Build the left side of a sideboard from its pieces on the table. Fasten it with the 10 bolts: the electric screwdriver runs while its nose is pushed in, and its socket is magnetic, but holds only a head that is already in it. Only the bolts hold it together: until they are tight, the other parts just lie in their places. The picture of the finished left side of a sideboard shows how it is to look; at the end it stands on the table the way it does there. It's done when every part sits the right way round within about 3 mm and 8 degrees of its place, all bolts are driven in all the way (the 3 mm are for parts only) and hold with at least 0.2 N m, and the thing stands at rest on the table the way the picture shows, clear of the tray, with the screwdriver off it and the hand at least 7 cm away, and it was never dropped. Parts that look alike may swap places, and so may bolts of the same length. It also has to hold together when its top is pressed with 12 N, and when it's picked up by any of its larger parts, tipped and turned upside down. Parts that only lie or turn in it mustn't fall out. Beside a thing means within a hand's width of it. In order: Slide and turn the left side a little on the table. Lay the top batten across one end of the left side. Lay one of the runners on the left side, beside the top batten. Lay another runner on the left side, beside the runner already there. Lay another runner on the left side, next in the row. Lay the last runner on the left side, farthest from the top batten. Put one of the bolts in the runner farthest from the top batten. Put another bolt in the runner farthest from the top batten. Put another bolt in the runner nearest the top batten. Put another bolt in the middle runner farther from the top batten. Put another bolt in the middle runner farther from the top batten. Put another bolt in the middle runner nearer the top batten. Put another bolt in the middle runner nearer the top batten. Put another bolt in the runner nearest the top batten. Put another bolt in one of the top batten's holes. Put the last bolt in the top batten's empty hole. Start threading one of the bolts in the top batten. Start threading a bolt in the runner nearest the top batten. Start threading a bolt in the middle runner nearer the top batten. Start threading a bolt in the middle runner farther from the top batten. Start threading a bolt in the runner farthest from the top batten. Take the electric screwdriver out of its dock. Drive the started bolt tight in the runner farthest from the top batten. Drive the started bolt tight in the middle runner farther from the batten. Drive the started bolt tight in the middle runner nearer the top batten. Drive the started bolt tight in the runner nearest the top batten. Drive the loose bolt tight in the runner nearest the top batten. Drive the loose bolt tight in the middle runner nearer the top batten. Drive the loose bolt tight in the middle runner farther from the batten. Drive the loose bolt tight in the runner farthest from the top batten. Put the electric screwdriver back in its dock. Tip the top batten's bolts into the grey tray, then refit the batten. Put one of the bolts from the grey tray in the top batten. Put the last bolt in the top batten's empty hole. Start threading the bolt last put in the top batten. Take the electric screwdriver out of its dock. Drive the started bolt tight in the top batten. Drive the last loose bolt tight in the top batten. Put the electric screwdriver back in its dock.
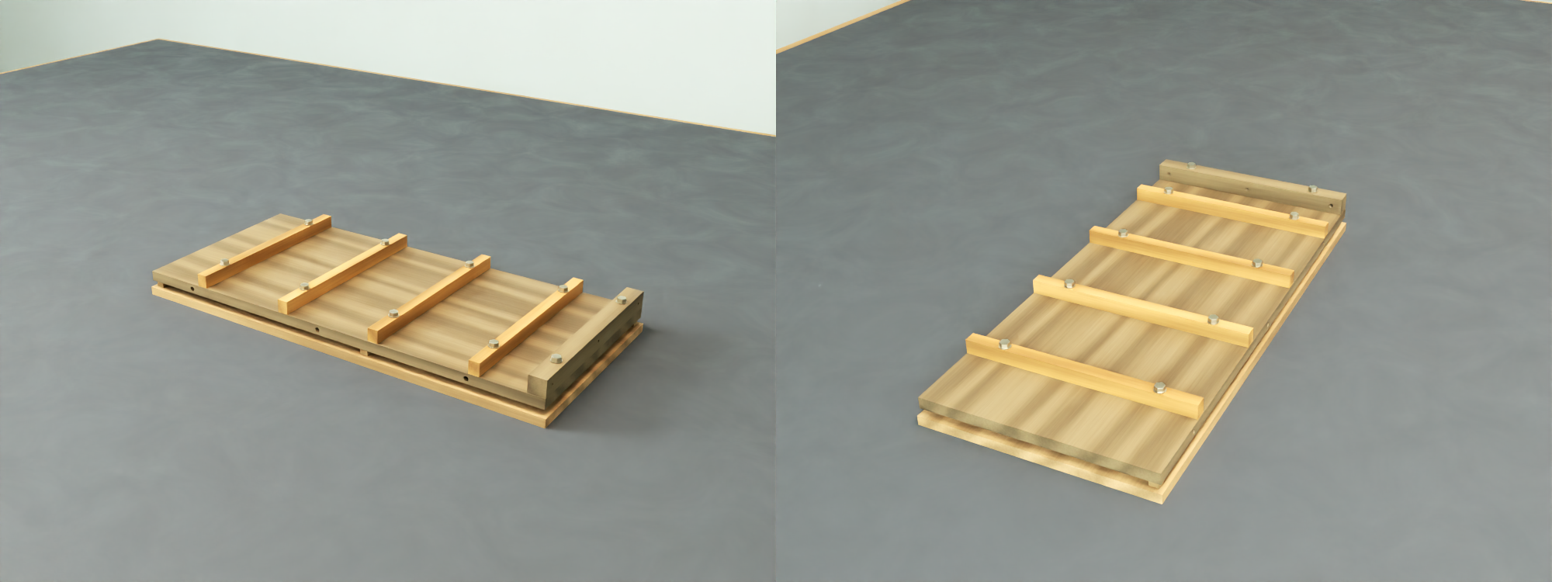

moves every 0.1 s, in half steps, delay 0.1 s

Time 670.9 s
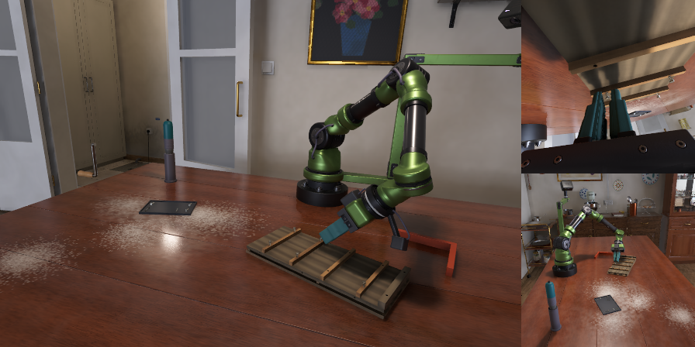C516 R538585410444573539435490425011e587497448

Re508506501
hold
hold
hold
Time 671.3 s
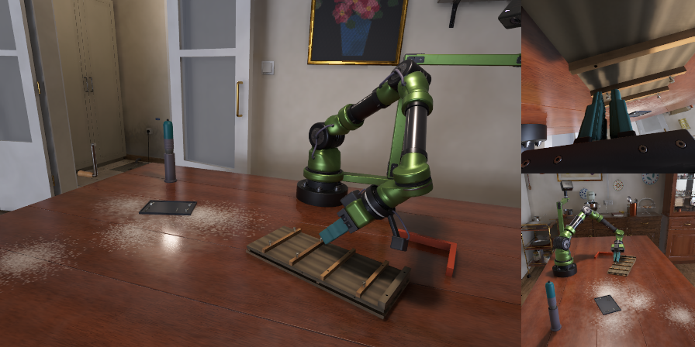C516 R538585410444573539435491425011e588498448

hold
hold
hold
hold
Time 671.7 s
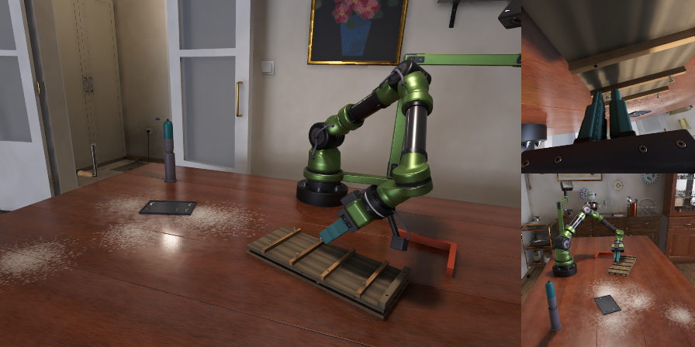C516 R538585410444573539435491425011e588498448

hold
hold
hold
hold
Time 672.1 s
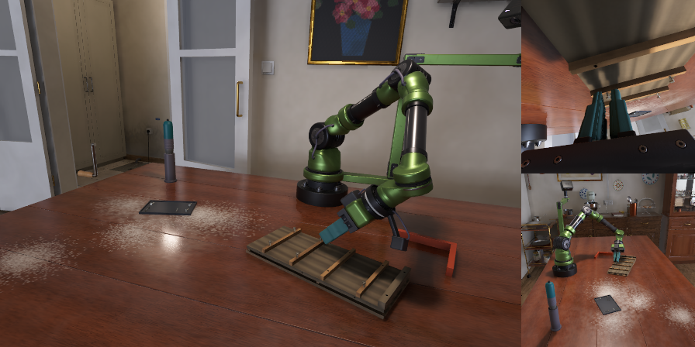C516 R538585410444573539435491425011e588498448

hold
hold
hold
hold
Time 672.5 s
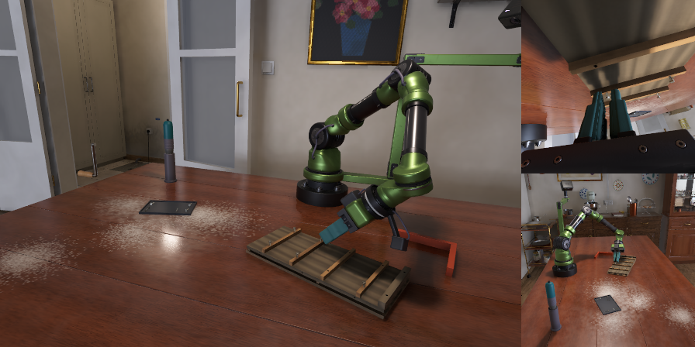C516 R538585410444573539435490425011e588498448

hold
hold
hold
hold
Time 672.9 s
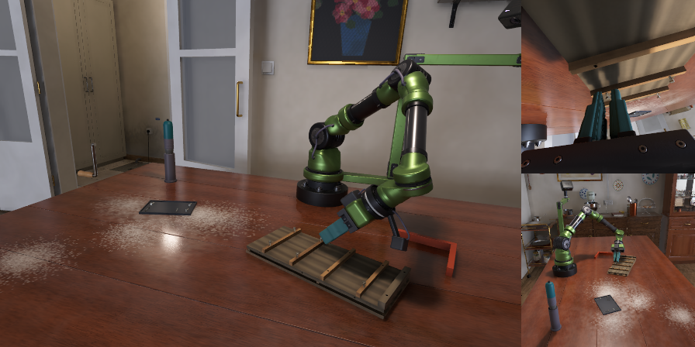C516 R538585410444573539435491425011e588498448

hold
hold
hold
hold
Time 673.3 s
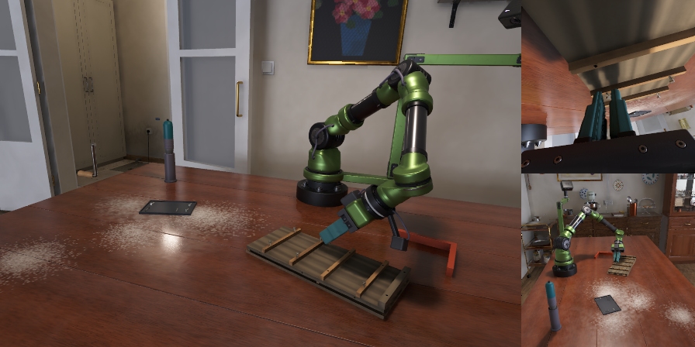C516 R538585410444573539435491425011e588498448

hold
hold
hold
hold
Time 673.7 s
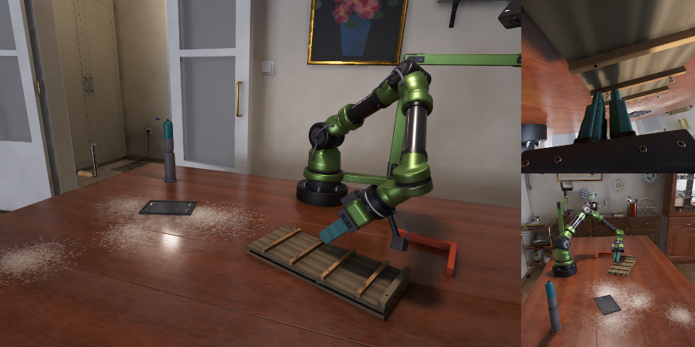C516 R538585410444573539435491425011e588498448

hold
hold
hold
hold
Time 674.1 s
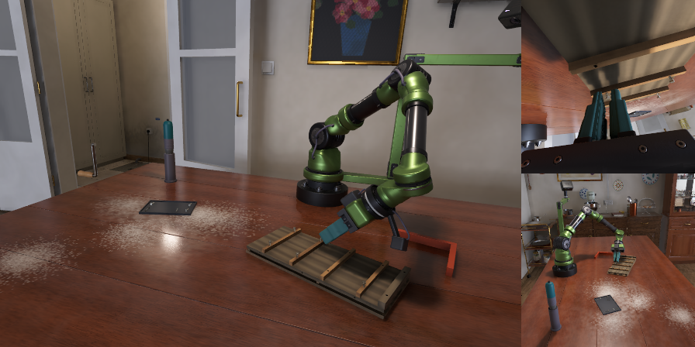C516 R538585410444573539435491425011e588498448

hold
hold
hold
hold
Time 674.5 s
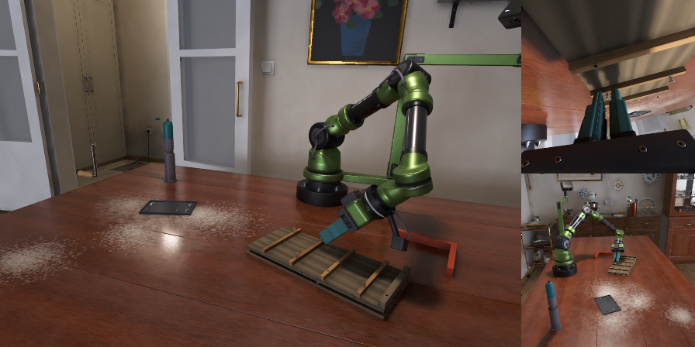C516 R538585410444573539435491425011e588498448

hold
hold
hold
hold
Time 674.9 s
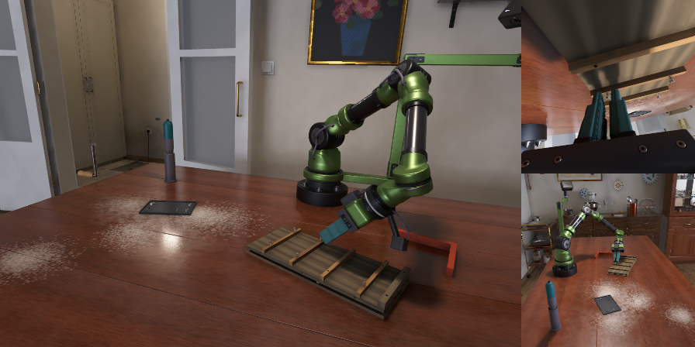C516 R538585410444573539435491425011e588498448

hold
hold
hold
hold
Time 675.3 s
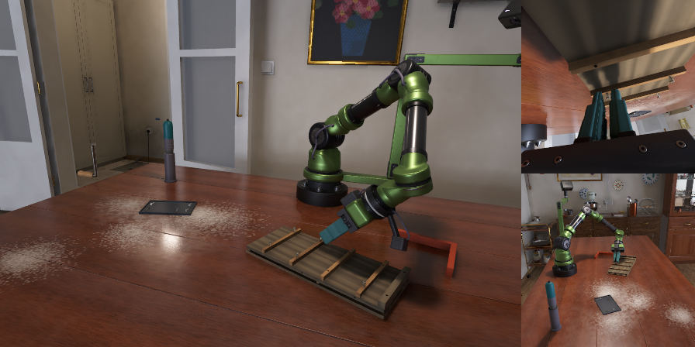C516 R538585410444573539435491425011e588498448

hold
hold
hold
hold
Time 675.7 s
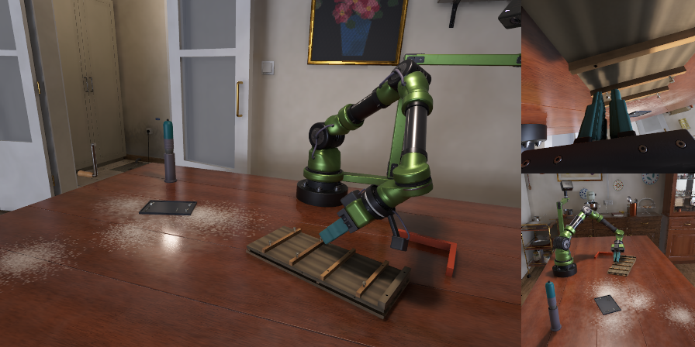C516 R538585410444573539435491425011e588498448

hold
hold
hold
hold
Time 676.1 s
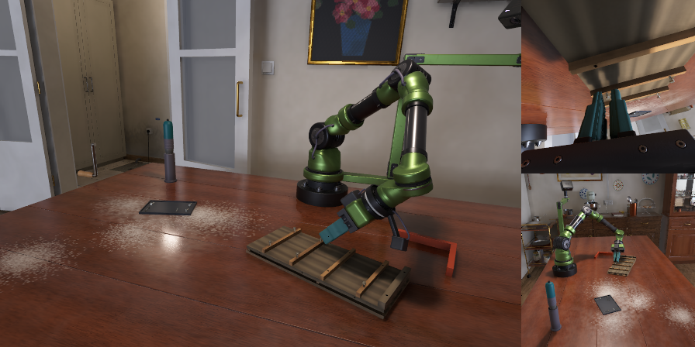C516 R538585410444573539435491425011e588498448

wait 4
R500496500
R498490500500500500517e489490502
R489484504496504497500
R476480512491506494500
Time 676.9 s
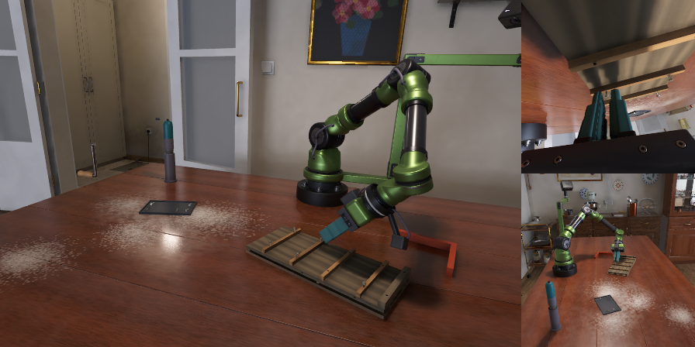C516 R537583410445574539434490425011e586495449

R456476523484510489500
R438474533480516485500
R427474539479518482500
R420474542477520482500
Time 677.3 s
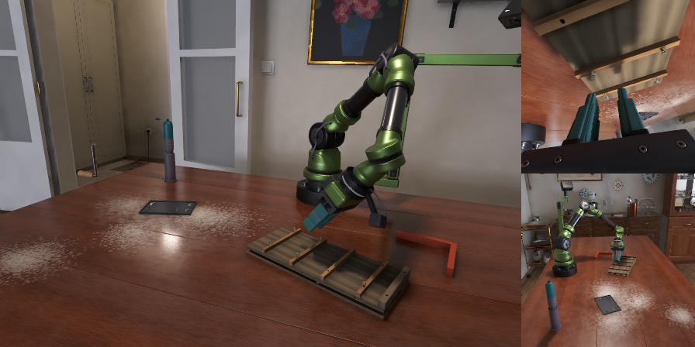C516 R526578415456583534427488433028e576484455

R416476543477520480500
R412476544479520480500
R412474544479522478500
R414474545479522478500
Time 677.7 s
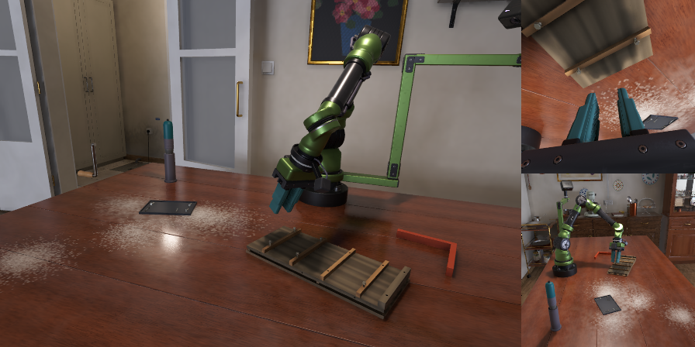C516 R507573425474593524415490448028e560475463

R416480545479522482500
R416488545476522484500
R416500545470520487500
R416512545465520492500
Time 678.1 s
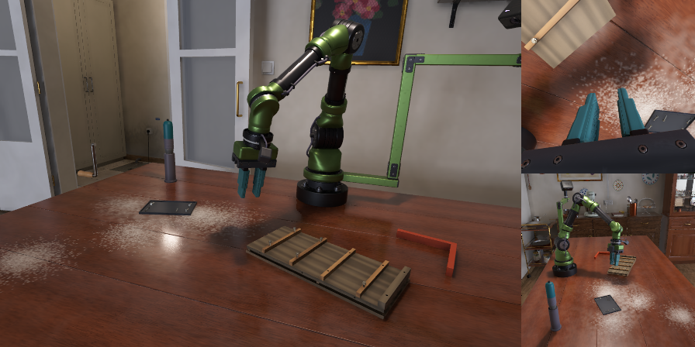C516 R488569435491599509407495464028e546471468

R416522545462522496500
R413524547458522497500
R415526547458520497500
R417526547458520497500
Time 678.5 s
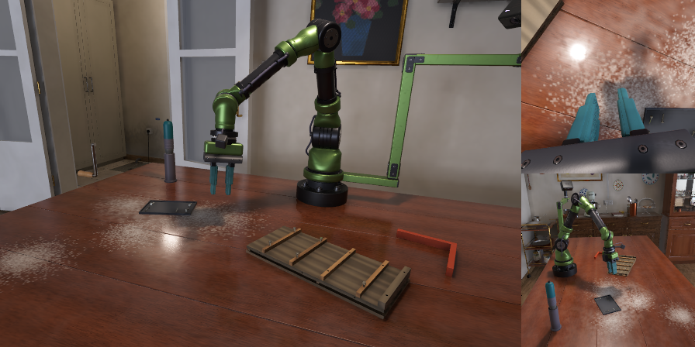C516 R469574446495598480402491482028e531472473

R417526547456520495500
R418528545457520493500
R422530544459518491500
R428532543461514490500
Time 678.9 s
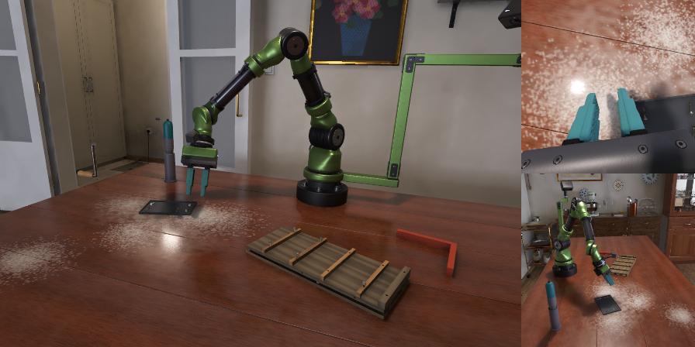C516 R452580456494587451400493500028e510480479

R444530535469510491500
R459526526479508495500
R476518512488506498500
R491512503
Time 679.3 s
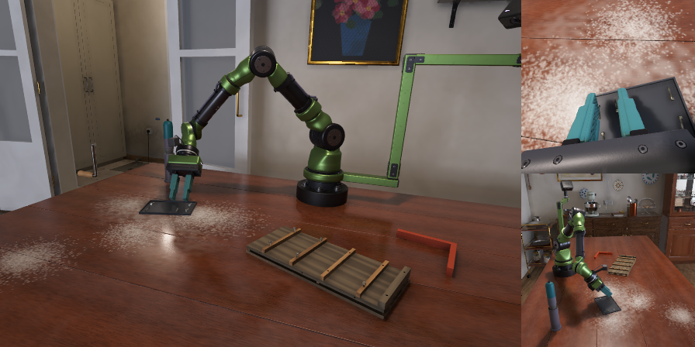C516 R440587463495575434400500508028e497490485

R500508500
hold
hold
hold
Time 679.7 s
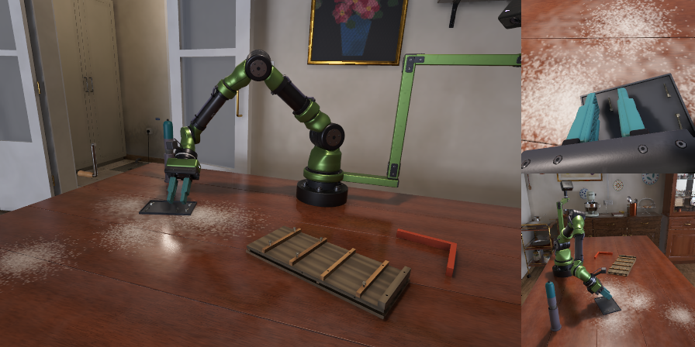C516 R440588463494575434400500509028e496490485

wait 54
R500500500500500500485
R498504500
R498508500
R500510500500498500500
R500510500
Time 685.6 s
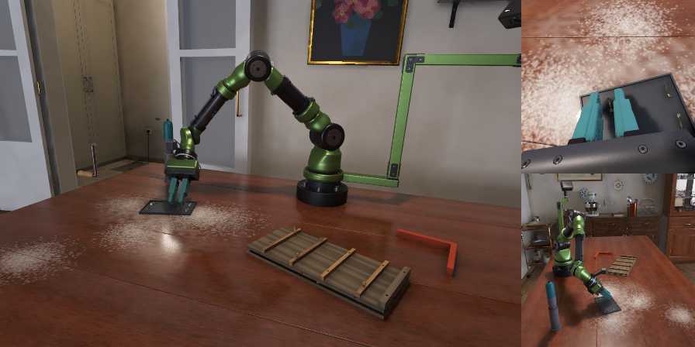C516 R440589463495575434400500508013e496491485

R500510500
R500512500
R500510500
R500508500
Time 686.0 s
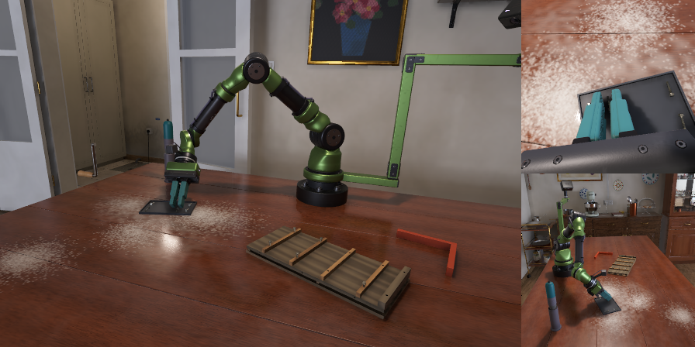C516 R440591463495575434400500508013e494493485

R500508500
R500506500500500500487
hold
hold
hold
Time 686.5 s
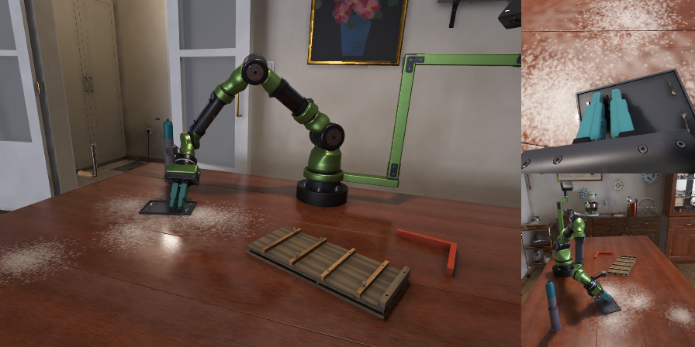C516 R440592463495575434400500508013e494493485

hold
hold
hold
hold
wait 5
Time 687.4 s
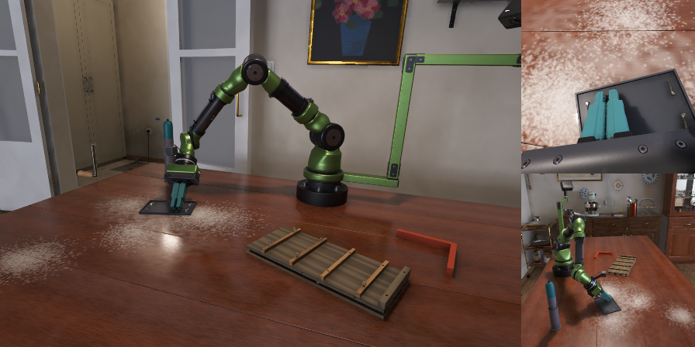C516 R440592463495575434400500508006e494493485

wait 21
R500500498
R502496498
R507486495502500500500
R513476492506498501500
R531470483515494505500
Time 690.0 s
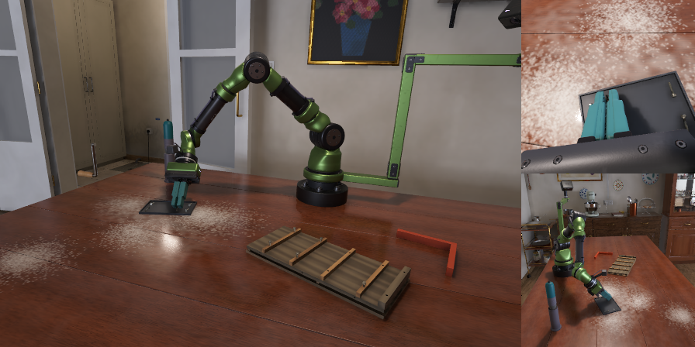C516 R441589462495576435400500507006e497490484

R551468474523492508500
R567470464531488509500
R579474460537486510500
R586474457541484509500
